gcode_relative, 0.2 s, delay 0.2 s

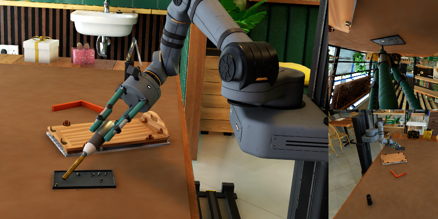R 481 -15 93, 51 69 -52, -72 2 -69, 37. Base. Camera 337 1227 528, -1 -96 -28, -100 -1 6

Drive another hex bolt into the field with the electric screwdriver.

G91 G1 X0.0 Y0.0 Z0.0 A0.0 B0.0 C0.0 S19.7
